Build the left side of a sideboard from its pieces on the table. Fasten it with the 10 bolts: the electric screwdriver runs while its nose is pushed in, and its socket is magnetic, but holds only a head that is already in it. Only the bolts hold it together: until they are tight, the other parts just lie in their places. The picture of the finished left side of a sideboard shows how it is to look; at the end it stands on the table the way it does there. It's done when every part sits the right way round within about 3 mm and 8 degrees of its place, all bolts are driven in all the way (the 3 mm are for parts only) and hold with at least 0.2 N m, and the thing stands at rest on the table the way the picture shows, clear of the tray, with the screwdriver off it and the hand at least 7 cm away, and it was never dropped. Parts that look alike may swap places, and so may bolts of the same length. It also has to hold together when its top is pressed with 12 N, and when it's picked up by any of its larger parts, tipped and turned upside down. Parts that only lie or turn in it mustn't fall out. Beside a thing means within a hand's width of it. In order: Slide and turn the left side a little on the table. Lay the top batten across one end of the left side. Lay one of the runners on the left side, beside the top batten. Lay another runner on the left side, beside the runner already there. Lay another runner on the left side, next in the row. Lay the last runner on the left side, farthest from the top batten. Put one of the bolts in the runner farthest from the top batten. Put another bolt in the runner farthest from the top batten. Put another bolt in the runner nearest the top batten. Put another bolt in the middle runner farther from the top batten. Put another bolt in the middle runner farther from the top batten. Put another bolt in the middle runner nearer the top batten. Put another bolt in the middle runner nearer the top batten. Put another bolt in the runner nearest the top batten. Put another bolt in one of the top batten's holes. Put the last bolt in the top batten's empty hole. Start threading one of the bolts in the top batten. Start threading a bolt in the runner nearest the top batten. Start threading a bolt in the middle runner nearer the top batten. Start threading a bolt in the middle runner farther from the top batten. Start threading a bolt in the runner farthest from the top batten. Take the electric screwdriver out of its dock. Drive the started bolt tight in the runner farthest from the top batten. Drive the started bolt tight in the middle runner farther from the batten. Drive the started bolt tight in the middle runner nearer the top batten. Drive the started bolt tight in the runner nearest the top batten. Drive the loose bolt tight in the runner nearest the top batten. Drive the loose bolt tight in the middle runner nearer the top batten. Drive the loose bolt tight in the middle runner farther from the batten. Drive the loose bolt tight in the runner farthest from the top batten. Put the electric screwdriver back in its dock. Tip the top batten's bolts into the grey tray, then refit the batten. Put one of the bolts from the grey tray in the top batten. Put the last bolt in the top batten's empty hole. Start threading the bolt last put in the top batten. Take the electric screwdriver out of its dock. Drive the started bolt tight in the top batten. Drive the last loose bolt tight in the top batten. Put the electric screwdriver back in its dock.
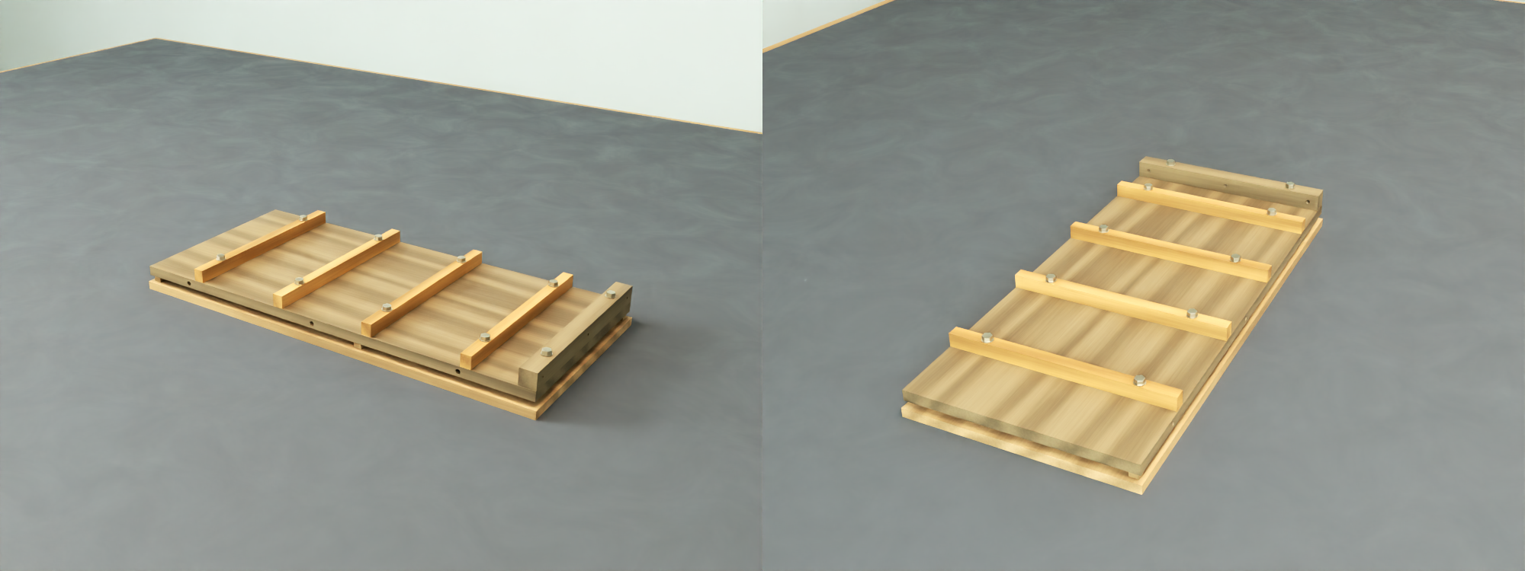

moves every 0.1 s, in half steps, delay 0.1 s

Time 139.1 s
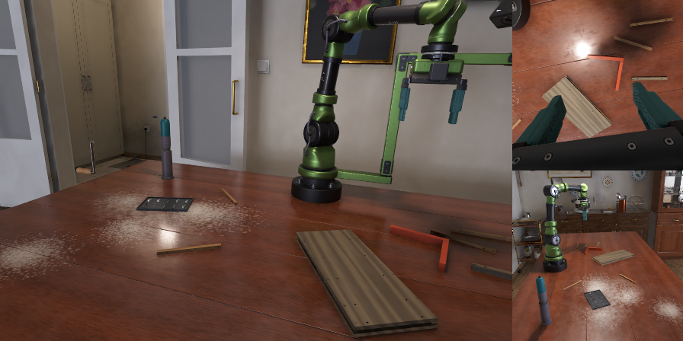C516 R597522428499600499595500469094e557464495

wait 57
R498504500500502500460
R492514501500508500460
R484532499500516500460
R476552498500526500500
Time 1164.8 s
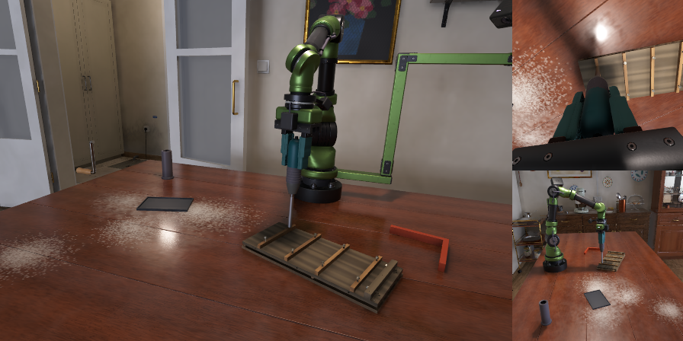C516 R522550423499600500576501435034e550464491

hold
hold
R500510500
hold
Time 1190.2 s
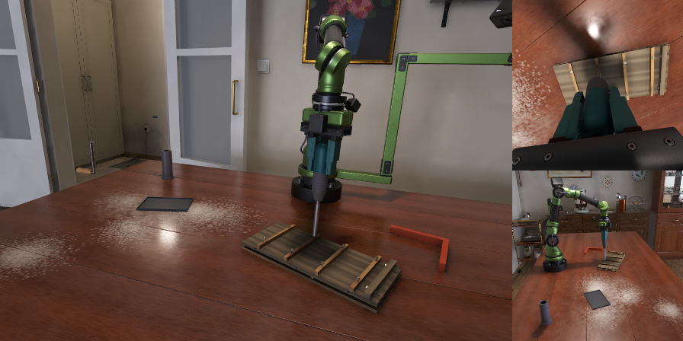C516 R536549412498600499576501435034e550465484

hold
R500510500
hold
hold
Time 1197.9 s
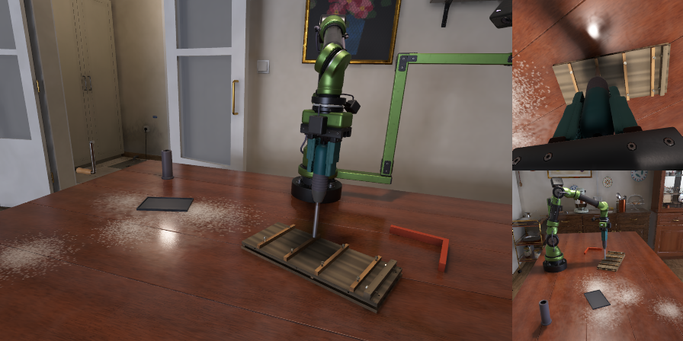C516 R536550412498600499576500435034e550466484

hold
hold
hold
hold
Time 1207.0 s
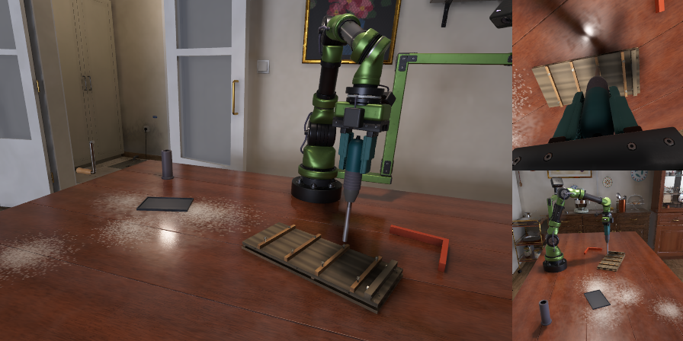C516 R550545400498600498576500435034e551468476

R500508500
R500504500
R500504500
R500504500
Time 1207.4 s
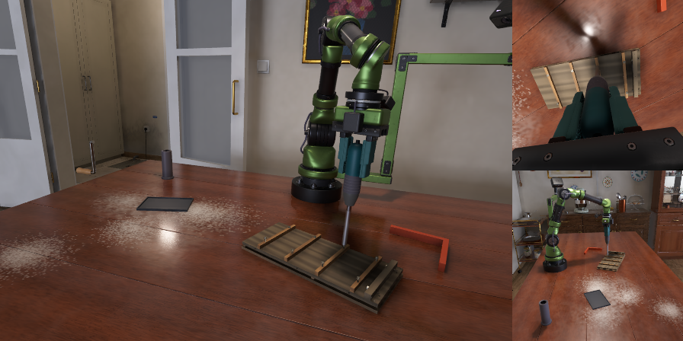C516 R550547400498600498576500435034e551468476

hold
R500506500
R500508500
R500508502
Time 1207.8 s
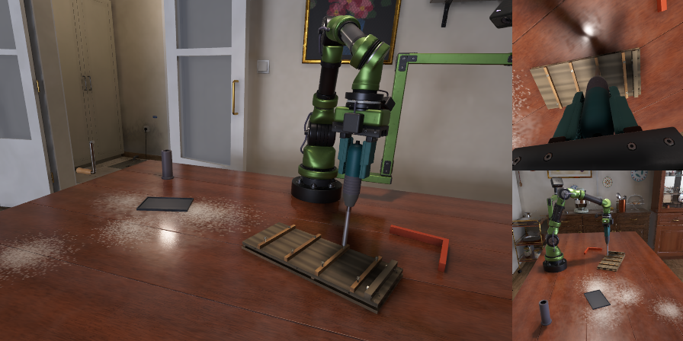C516 R550547400498600498576500435034e551468476

R500506500
hold
hold
hold
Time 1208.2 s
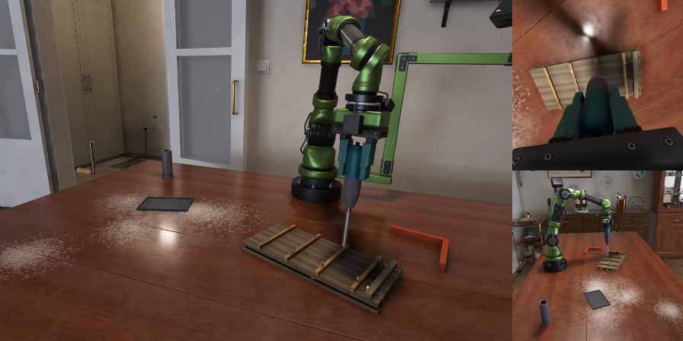C516 R550548400498600498576500435034e551468476

hold
hold
hold
hold
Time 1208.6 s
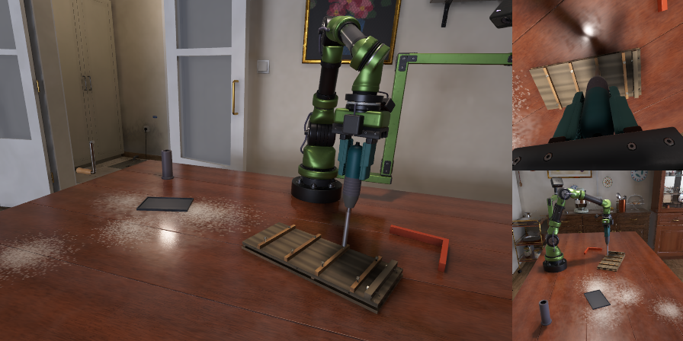C516 R550548400498600498576500435034e551468476

hold
hold
R500506502
R500508502
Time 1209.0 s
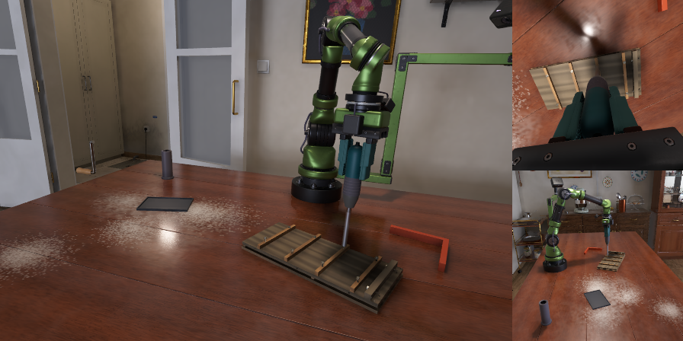C516 R550548400498600498576500435034e551468476

R500510500
hold
R500508500
R500510502
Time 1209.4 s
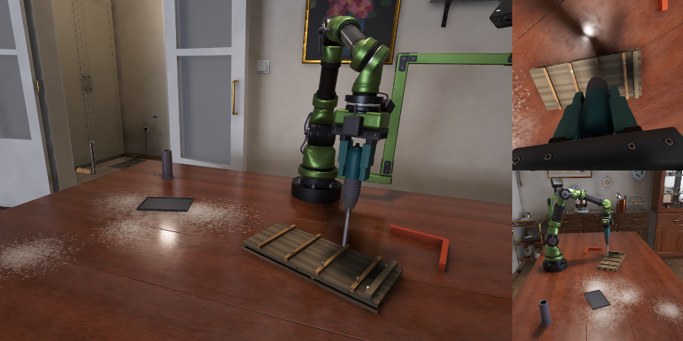C516 R550548400498600498576500435034e551468475

hold
R500510500
hold
hold
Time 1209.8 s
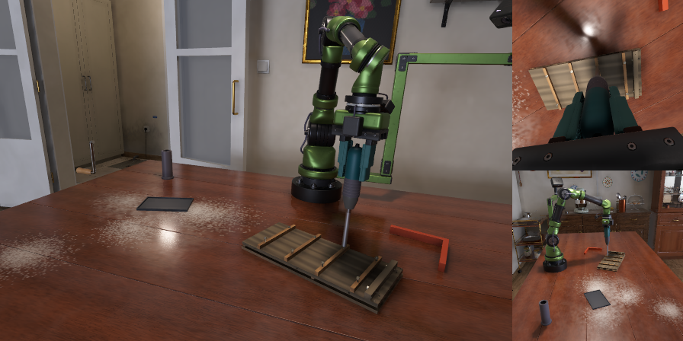C516 R550549400498600498576500435034e551468475

R500510502
hold
hold
R500510500
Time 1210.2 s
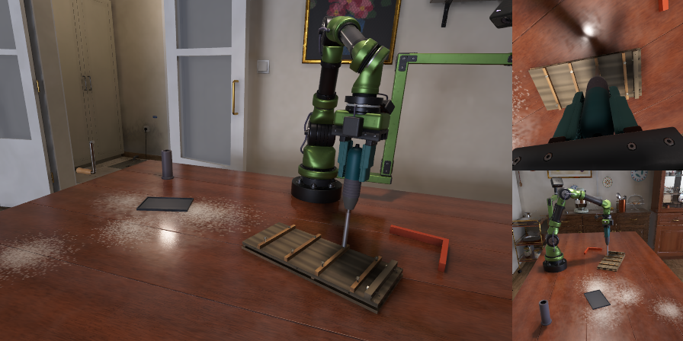C516 R550549400498600498576500435034e551468475

R500512500
hold
R500510502
hold
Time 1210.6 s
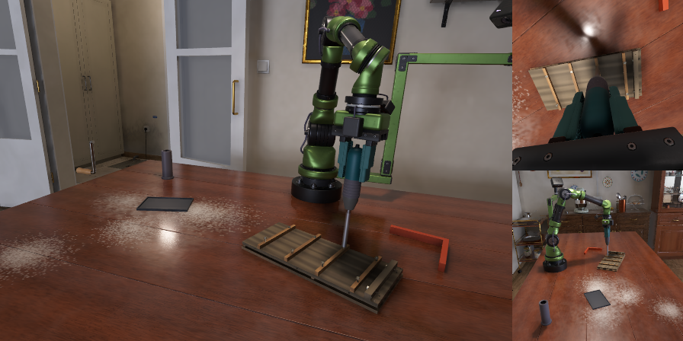C516 R550549400498600498576500435034e551468475

hold
hold
hold
R500510500
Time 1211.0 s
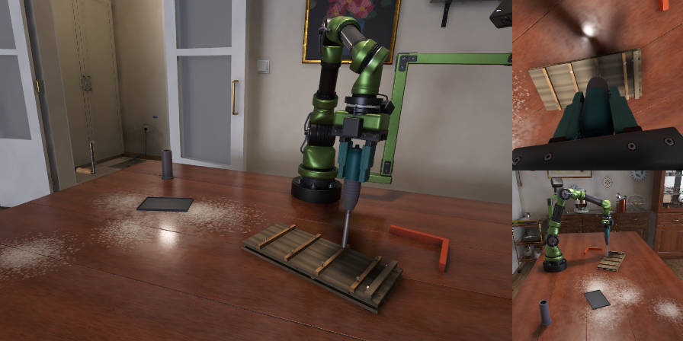C516 R550549400498600498576500435034e551468475

hold
hold
hold
R500510502
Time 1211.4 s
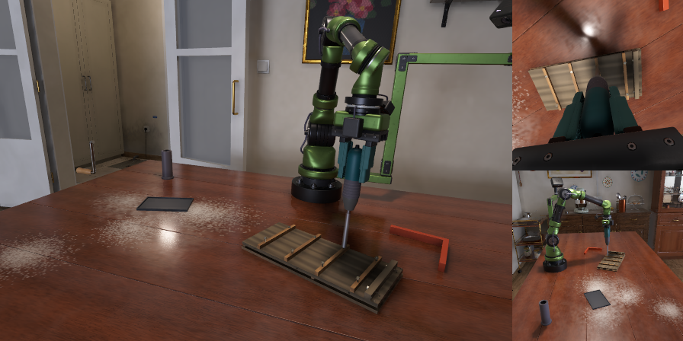C516 R550549400498600498576500435034e551468475

hold
hold
R500510500
hold
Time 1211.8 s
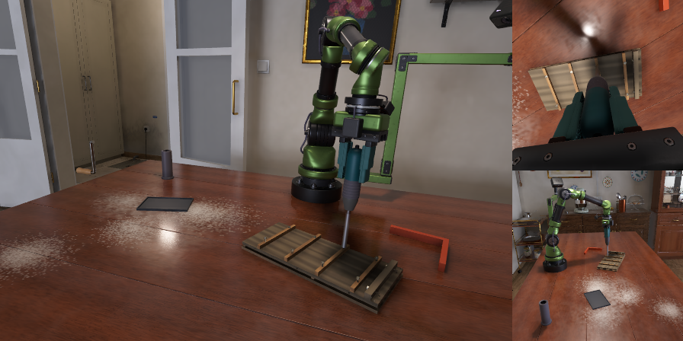C516 R550549400498600498576500435034e551468475

R500512500
hold
hold
R500512502
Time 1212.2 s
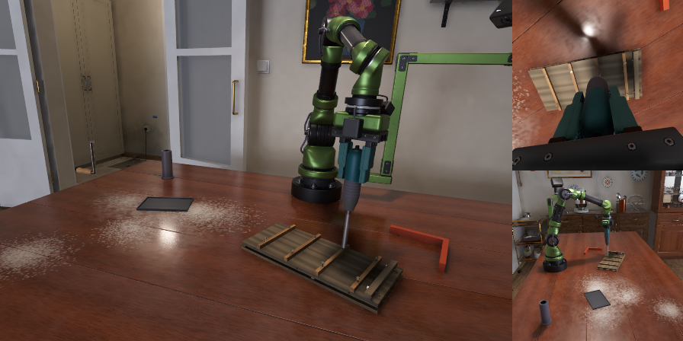C516 R550549400498600498576500435034e551468475

hold
hold
hold
R500512500
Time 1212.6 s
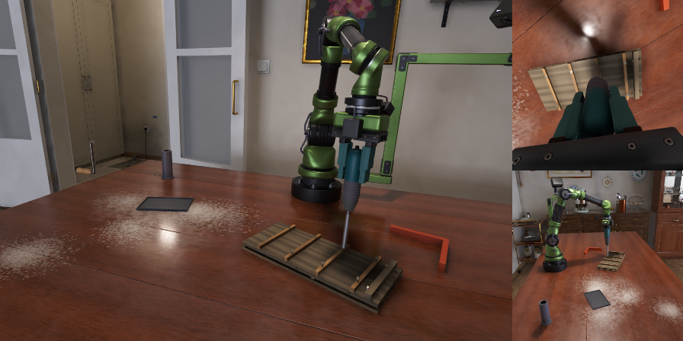C516 R550550400498600498576500435034e551468475

hold
hold
R500512502
hold
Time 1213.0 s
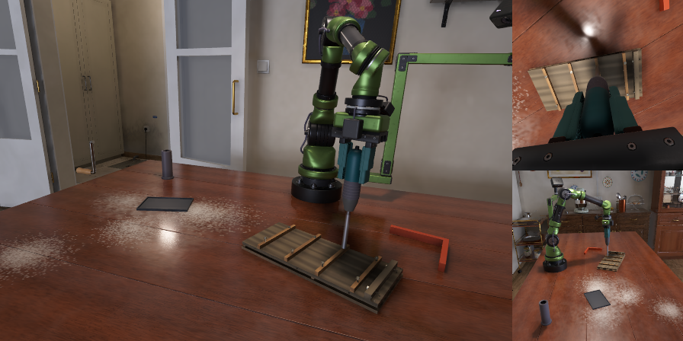C516 R550550400498600498576500435034e551468475

hold
hold
hold
R500512500
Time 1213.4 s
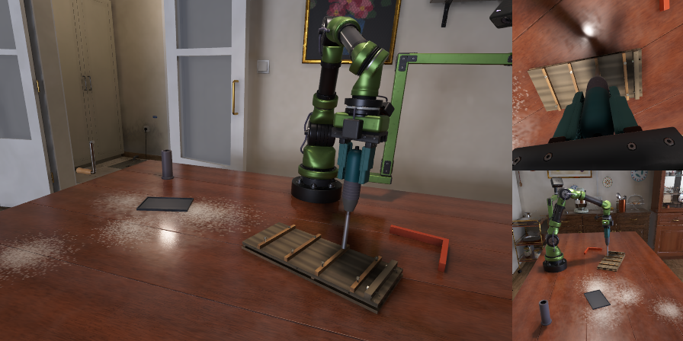C516 R550550400498600498576500435034e551468475

hold
hold
hold
hold
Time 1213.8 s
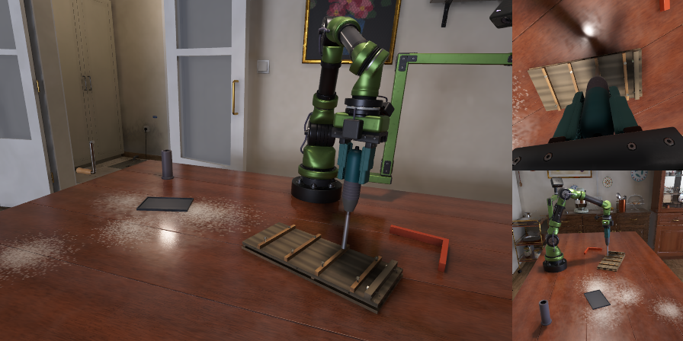C516 R550550400498600498576500435034e551468475

hold
hold
hold
hold
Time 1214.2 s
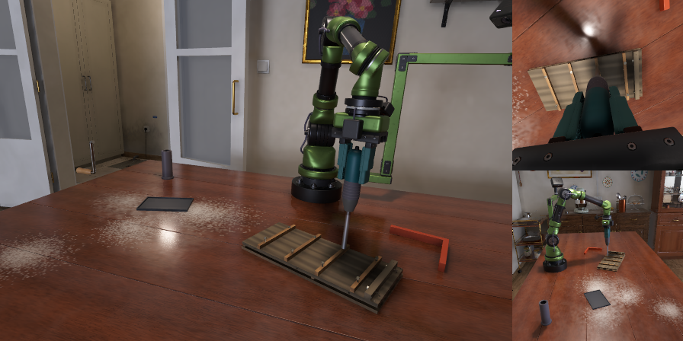C516 R550550400498600498576500435034e551468475

hold
hold
hold
hold
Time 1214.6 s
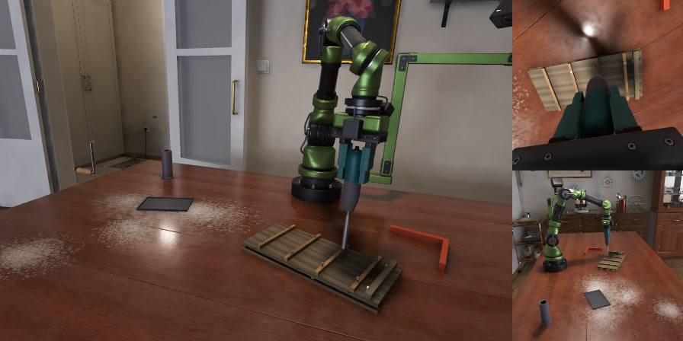C516 R550550400498600498576500435034e551468475

hold
hold
hold
hold
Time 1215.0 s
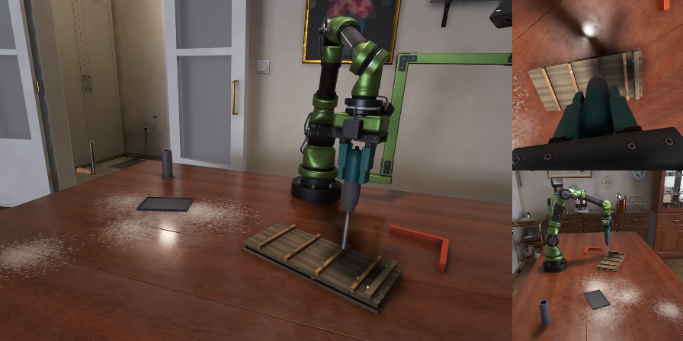C516 R550550400498600498576500435034e551468475

hold
hold
hold
hold
